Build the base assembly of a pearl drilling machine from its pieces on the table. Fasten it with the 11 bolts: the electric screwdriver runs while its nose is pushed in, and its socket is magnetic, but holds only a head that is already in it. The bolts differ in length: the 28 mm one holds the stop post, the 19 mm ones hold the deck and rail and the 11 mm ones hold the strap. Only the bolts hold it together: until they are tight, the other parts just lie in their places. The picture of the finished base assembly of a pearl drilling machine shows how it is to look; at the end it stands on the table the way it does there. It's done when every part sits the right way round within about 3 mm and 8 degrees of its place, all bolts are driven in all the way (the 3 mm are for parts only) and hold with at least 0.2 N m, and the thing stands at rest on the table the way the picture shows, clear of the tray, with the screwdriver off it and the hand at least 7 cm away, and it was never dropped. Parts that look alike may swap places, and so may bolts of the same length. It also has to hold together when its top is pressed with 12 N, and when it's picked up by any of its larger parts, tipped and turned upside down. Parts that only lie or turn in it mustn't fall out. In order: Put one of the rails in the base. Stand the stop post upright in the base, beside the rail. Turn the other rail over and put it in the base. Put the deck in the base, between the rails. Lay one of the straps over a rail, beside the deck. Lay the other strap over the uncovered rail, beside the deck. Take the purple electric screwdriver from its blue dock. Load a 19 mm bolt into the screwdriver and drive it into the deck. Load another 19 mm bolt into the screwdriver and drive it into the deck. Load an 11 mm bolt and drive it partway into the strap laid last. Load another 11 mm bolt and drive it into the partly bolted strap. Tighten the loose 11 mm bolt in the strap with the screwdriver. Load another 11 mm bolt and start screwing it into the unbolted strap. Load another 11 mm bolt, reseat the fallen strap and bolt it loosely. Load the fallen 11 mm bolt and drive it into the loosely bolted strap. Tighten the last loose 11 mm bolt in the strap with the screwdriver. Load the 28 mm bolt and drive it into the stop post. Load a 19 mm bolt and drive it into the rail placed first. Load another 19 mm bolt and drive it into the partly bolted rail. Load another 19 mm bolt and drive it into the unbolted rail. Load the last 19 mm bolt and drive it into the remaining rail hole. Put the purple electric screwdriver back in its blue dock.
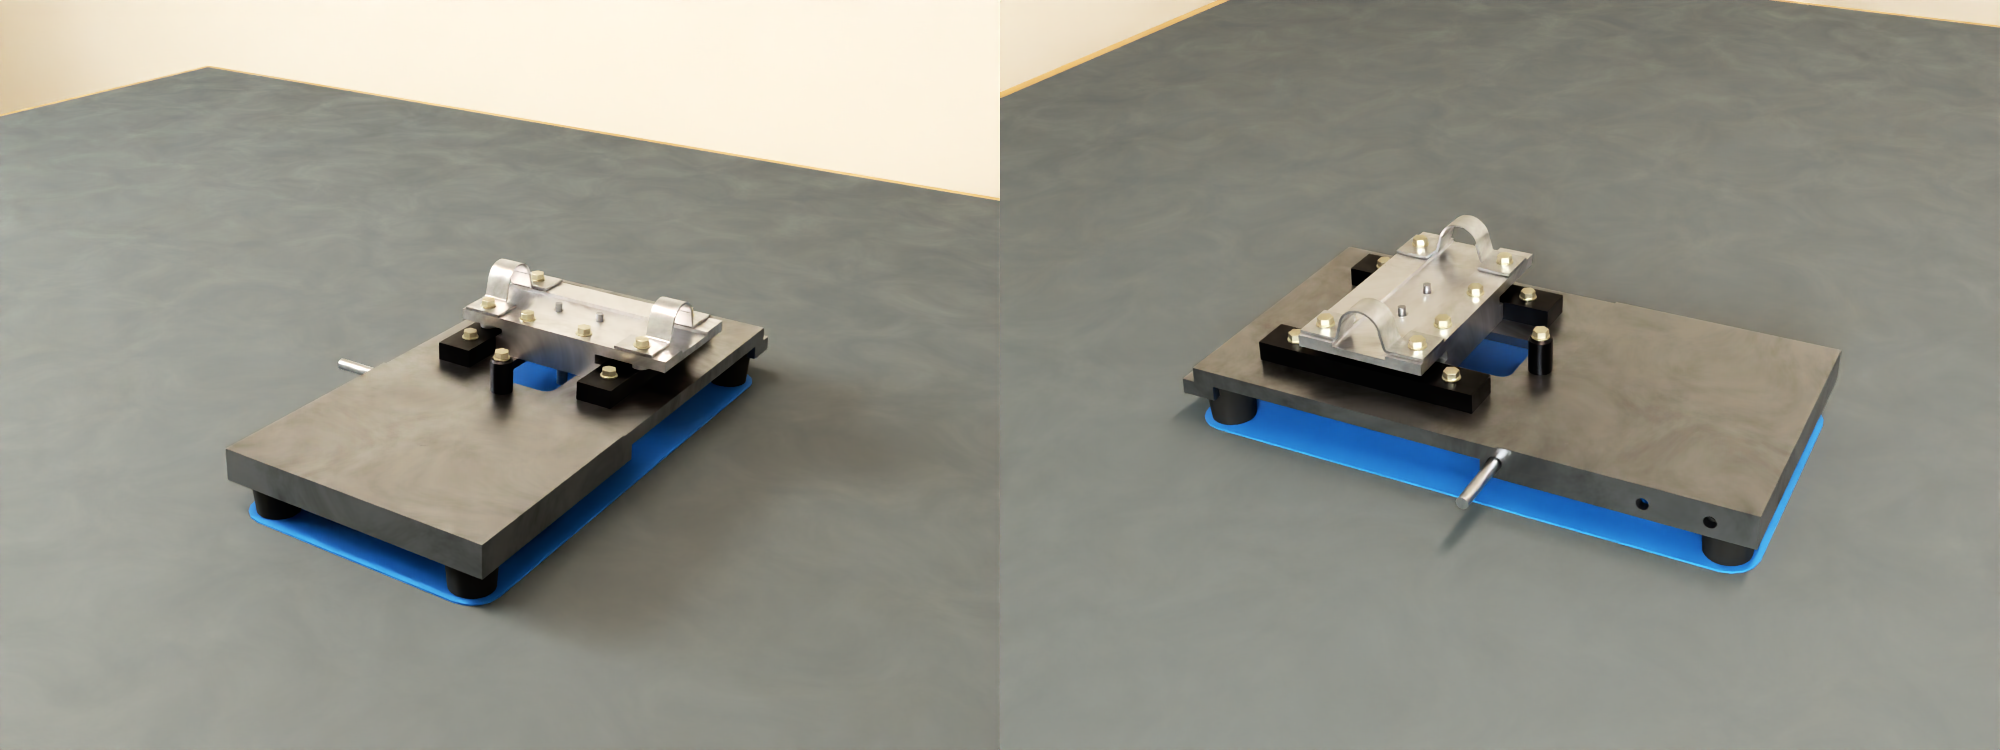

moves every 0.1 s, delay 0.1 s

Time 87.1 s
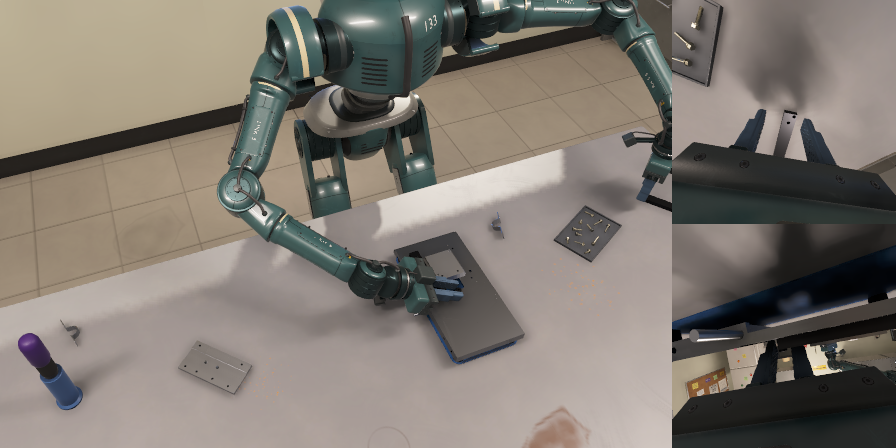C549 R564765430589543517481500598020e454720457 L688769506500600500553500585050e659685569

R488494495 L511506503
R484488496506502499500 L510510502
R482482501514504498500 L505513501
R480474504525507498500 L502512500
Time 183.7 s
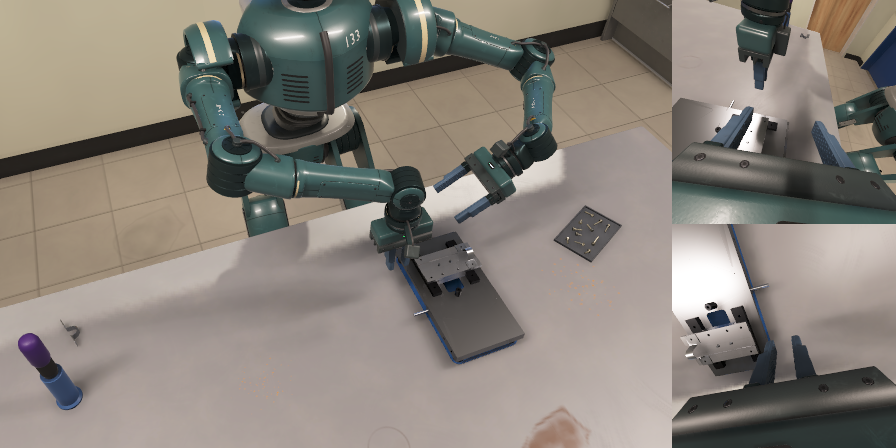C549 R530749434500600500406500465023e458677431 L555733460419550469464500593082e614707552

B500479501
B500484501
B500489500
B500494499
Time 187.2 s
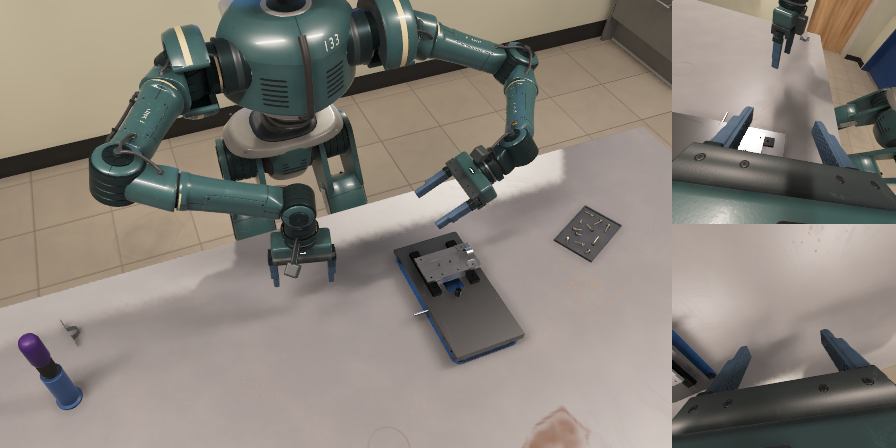C549 R481751426500600500400500491098e412675425 L546732457419549469464500593082e604707548

R448502493500512500500
R448504492500512501500
R448503492500513501500
R447504492500513500500
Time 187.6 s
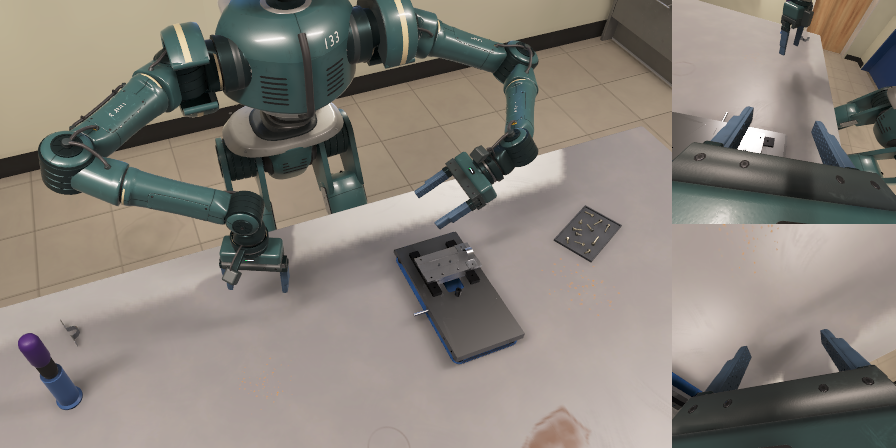C549 R459752423500600500400500510098e390675432 L546733457419550469464500593082e604706548

R448504493500513500500
R449505494500513501500
R449504494500512501500
R449503495501512500500
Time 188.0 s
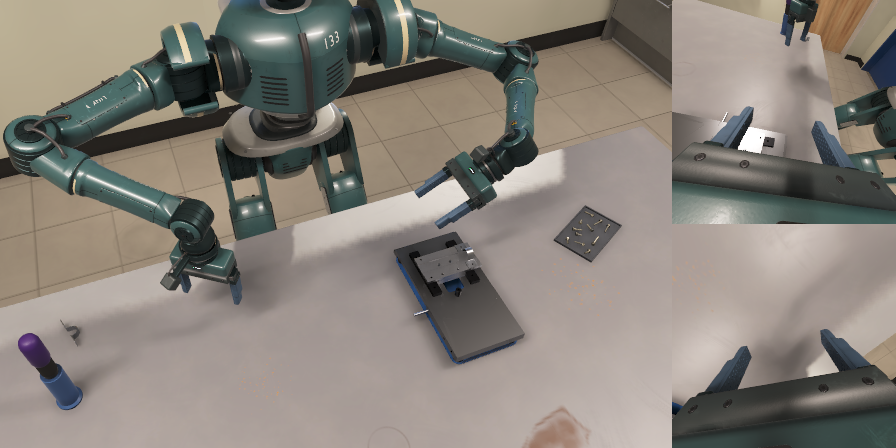C549 R436754420500600500404500529098e371677445 L546732457419549469464500593082e604706548

R449503495500513500500
R448505494500513501500
R448506493500512501500
R448506492500512500500e483509532
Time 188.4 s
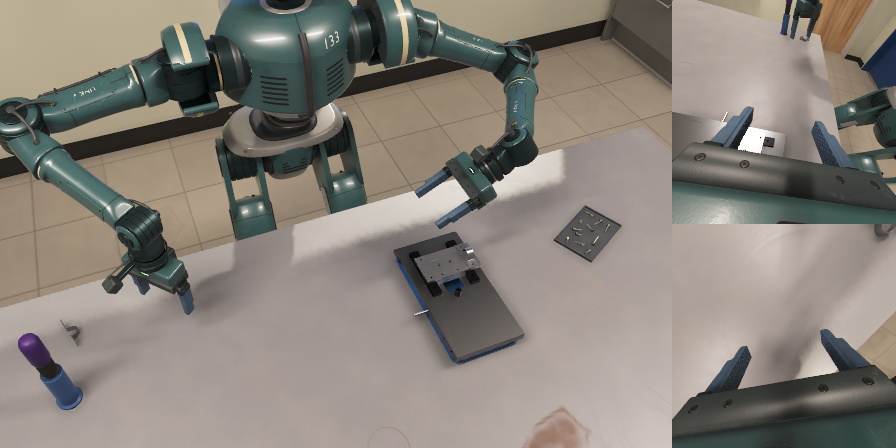C549 R413756417500600500411500547098e358680461 L546732457419550469464500593082e604706548

R449506492500512500500
R450506492500511500500
R450507491500511501500
R450508491500511501500e495505516
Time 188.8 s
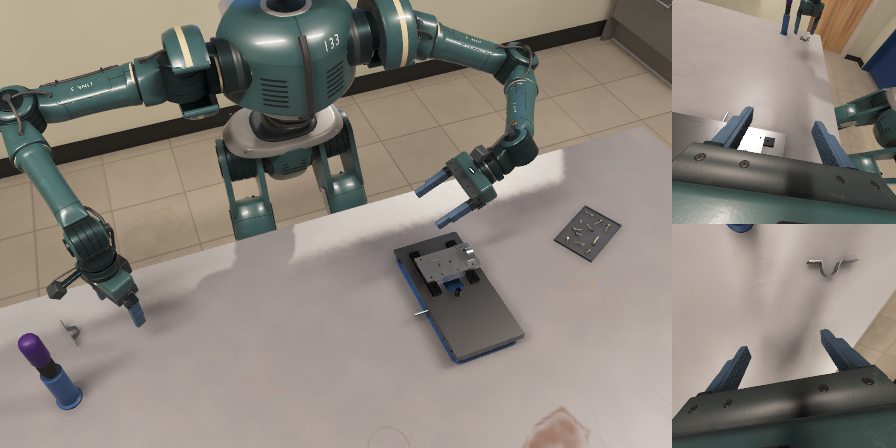C549 R391759414501600500421501561098e352682473 L547732457419550469464500593082e604707548

R451509492500510500500
R452509494500509500500
R458510495500507501500
R467511496500506501500
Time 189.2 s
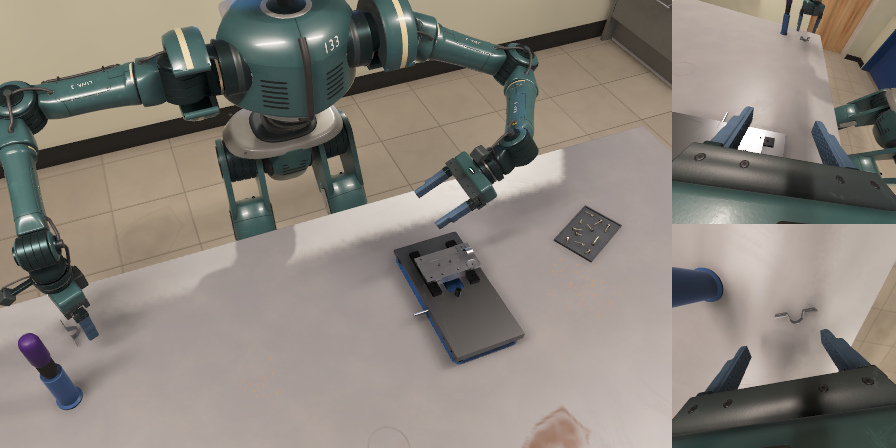C549 R370762411501600500431501572098e350684479 L546732457419550469464500593082e604708548

R480512498
R491510500
R498506500
hold
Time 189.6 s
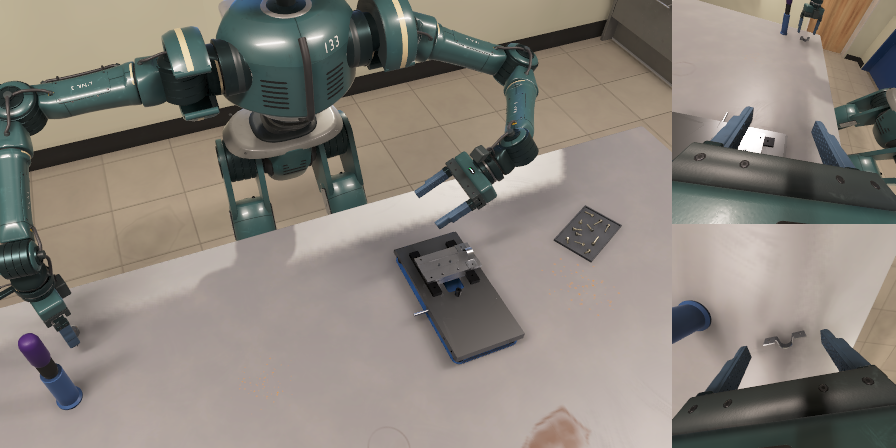C549 R362767410500600500434500575098e350684479 L546732457419550469464500593082e604708548

hold
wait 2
R500500500500501500500
hold
hold
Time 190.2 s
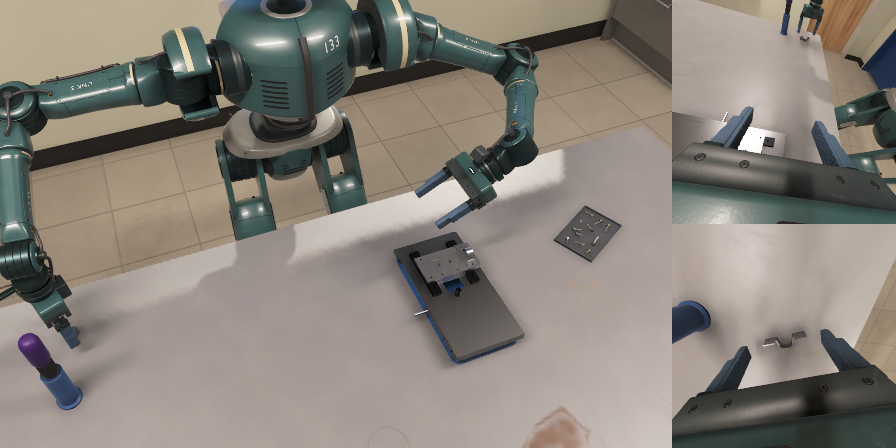C549 R363767410500600500434500575098e350683478 L546732457419550469464500593082e604708548

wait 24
R500502500500500500484
R501508500
R502513501
R502514502
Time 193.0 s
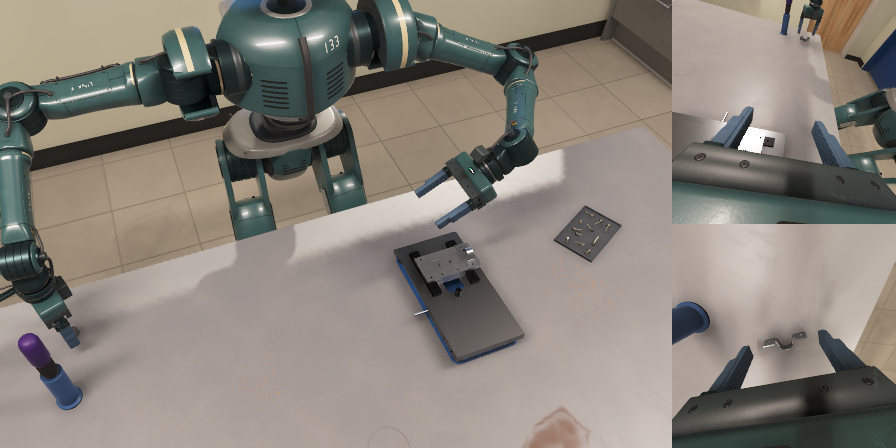C549 R363769410500600500434500575088e350683478 L546732457419550469464500593082e604708548

R501512501
R501509500
R500506500
R500503500
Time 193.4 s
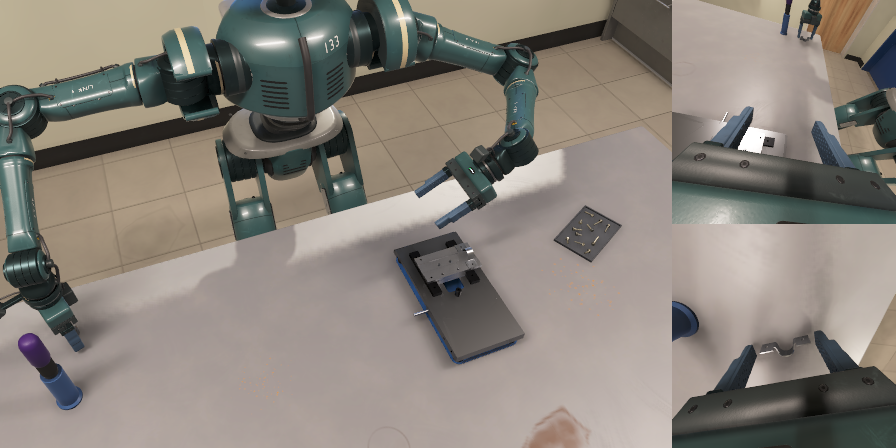C549 R364774410500600500434500575082e351684476 L546732457419550469464500593082e604708548

hold
hold
R500500500500500500460
R500500500500500500460
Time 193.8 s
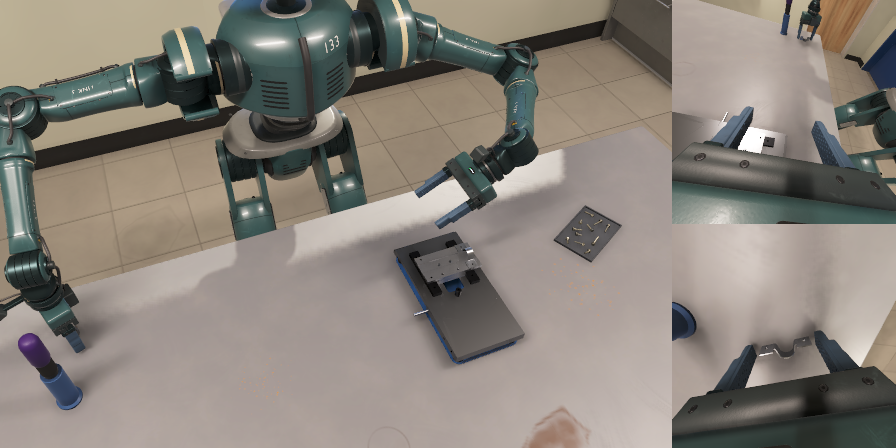C549 R364775410500600500434500575082e351684475 L546732457419550469464500593082e604708548

R500500500500500500460
R500500500499500500460
R500500500500500500490
R500500500500500500490
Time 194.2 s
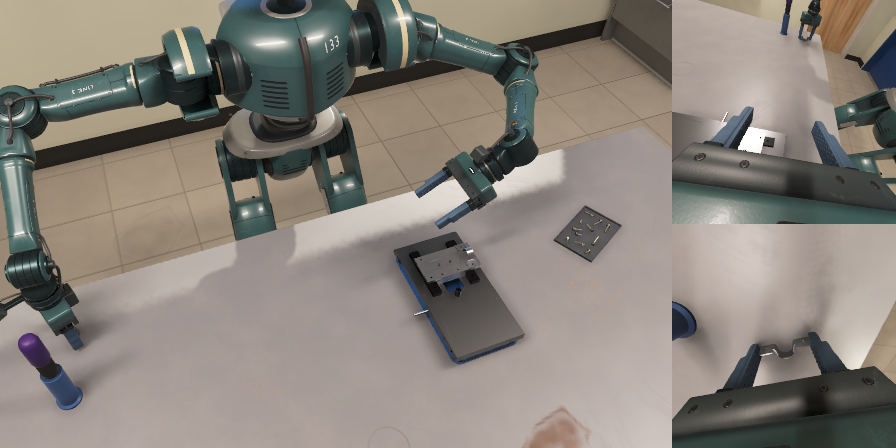C549 R364775410500600499434501575066e351684476 L546732457419550469464500593082e604708548

R500500500500500500490
hold
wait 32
R500499500 L499499500502499500460
R500494500 L496497499508497502460
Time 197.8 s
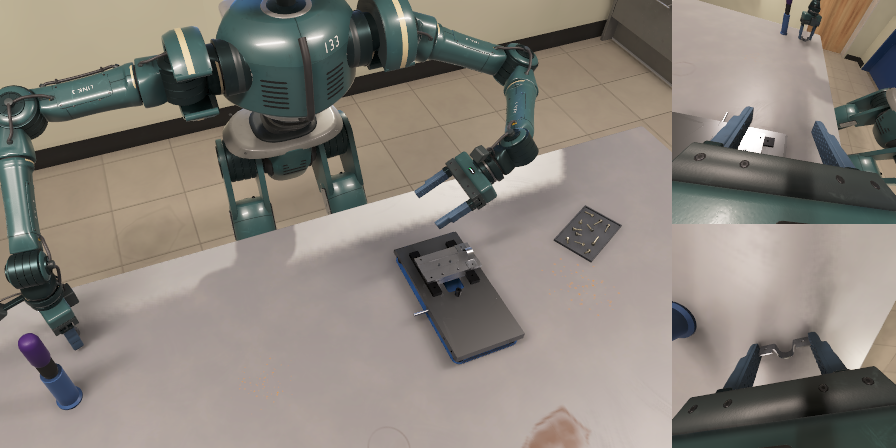C549 R364775410500600500434500575066e351684475 L546732457419550469464500593082e604708548

R502488502 L492495498516494503460
R511483504500502498500 L487494497527490505460
R523481507500503497500 L484492496535486505500
R535481509501504496500 L484492496539484505500
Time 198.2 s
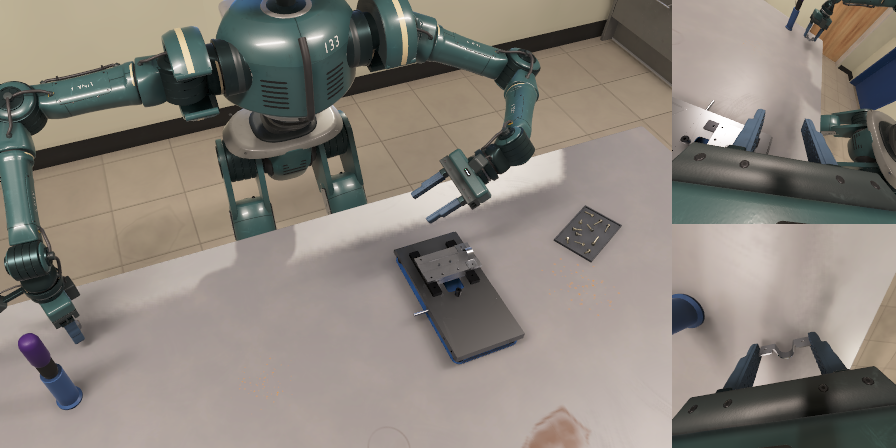C549 R367769412502600499436502577066e350683478 L542730456419554476455470584047e604708544

R543481511501505495500 L485492497540483504500
R547482513501505494500 L485493497539482502500
R548483514501506494500 L485494497537482501500
R550484514501506494500e500503500 L486496498533484500500
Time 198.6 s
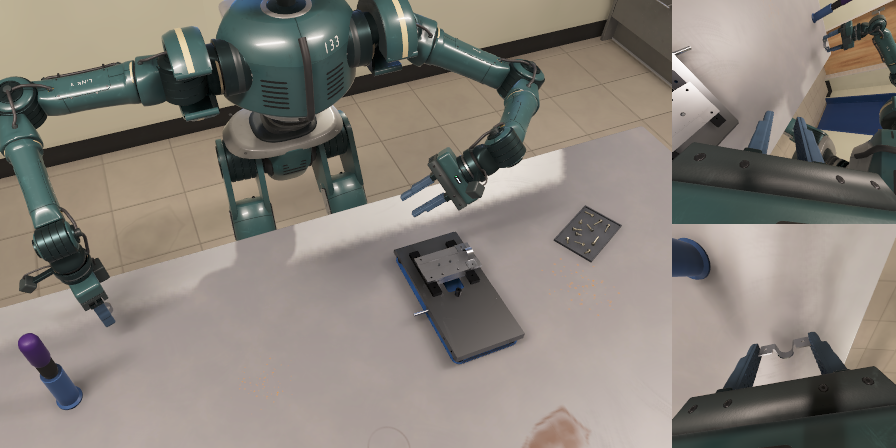C549 R385761417509600500442505581066e349683481 L535727455421561490441430540030e604707532

R551484514501506493500 L487498498527487499500
R552485515501506493500 L490500499519491499500
R553487515502506493500 L494501499511494499500
R552488515502507492500 L497501500505497499500
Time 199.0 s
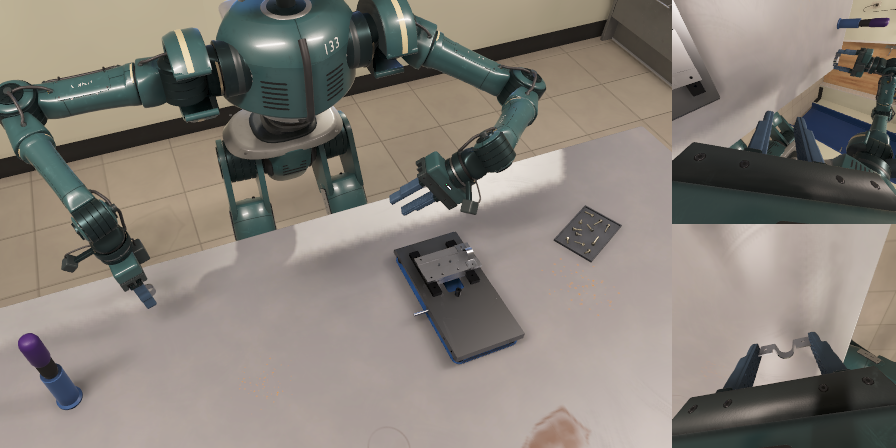C549 R408754423518598500450509586066e350684480 L530726454423564499436423503030e602707523

R551487515502507492500 L499500500502499500500
R550486515502507492500
R551486515502507493500
R552486515502507493500e512495474
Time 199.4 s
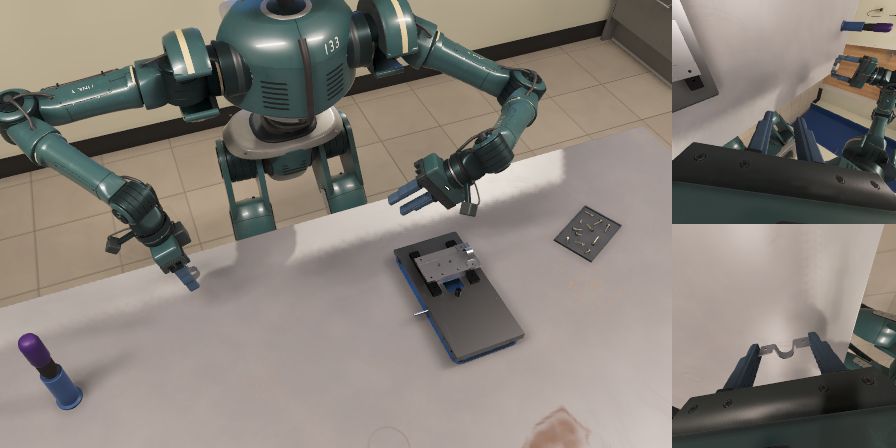C549 R430748430529596501461511591066e352683472 L530726454423564500436423499030e602707522

R551487514503507492500
R551489514503507492500e518494469
R551490515503507492500
R552488514503506492500e526494465
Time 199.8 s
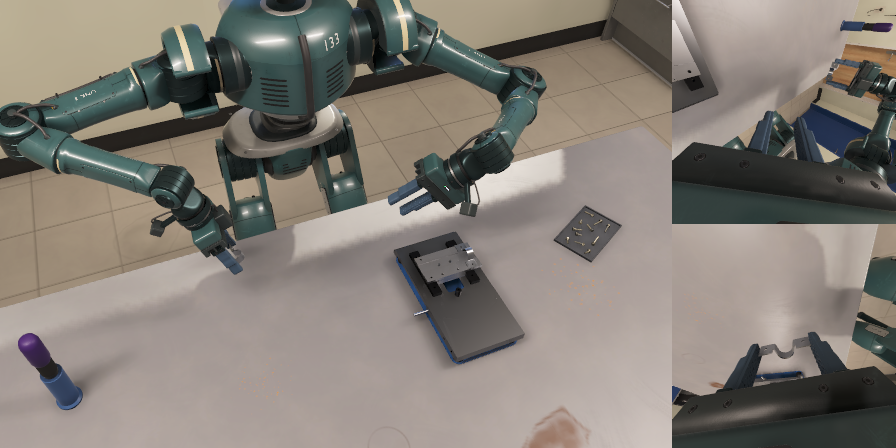C549 R452743436539592501472511595066e359681460 L530726454423564500436423499030e602705522

R552488514503506493500 Le501504499
R552489514503507493500e535495464
R552491514504506493500 Le501503499
R551490513503506493500e542494469
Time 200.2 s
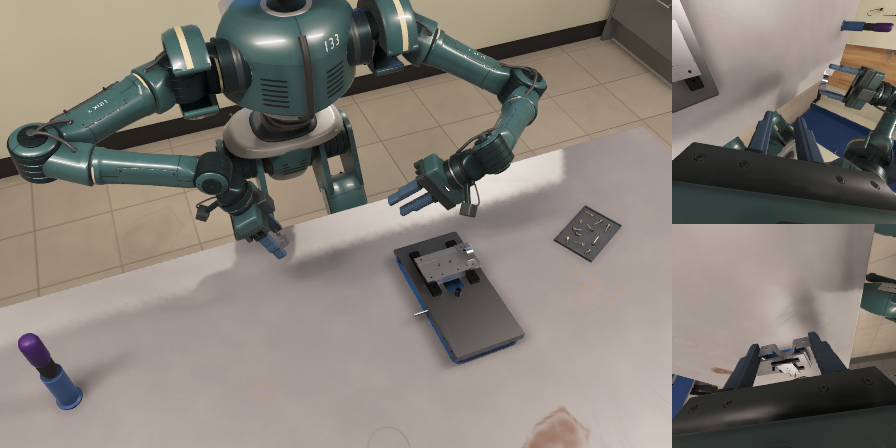C549 R475738442548587501482509598066e372680444 L530726454423564500436423499030e602705522

R550491513503506493500 L500501500e500503500
R551489512503505493500e545497475
R551491513504505493500
R550493513504505494500
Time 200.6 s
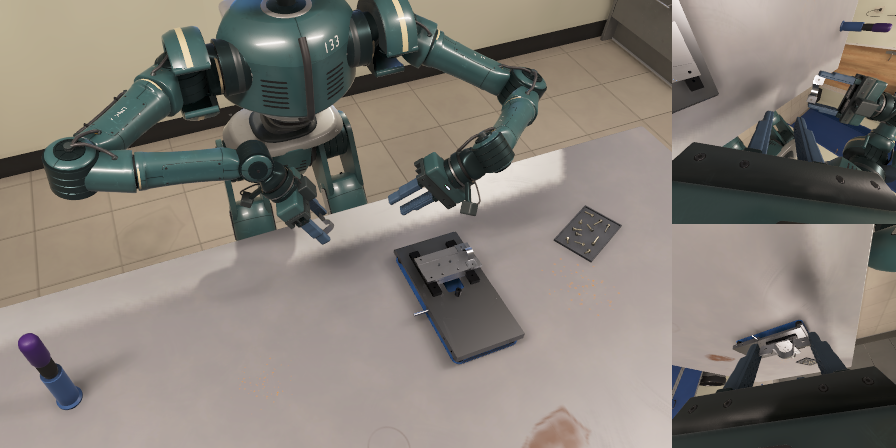C549 R497734448557582501490505599066e391678431 L530726454423564500436423499030e602706522

R549492512503505494500
R544496510503504495500e543506490
R536499507502503496500
R525501504501502497500
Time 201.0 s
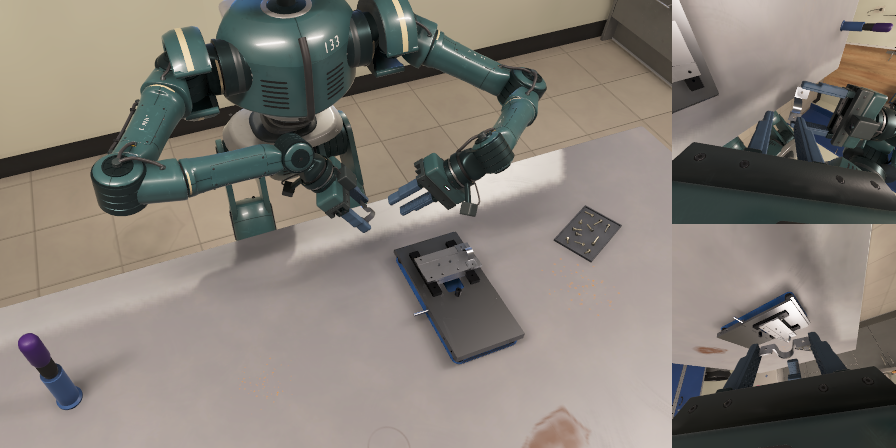C549 R518731453563578501497501600066e412681425 L530726454423564500436423499030e602706522

R515502502
R507501500501501499500
R502501500
R500501500500500500500
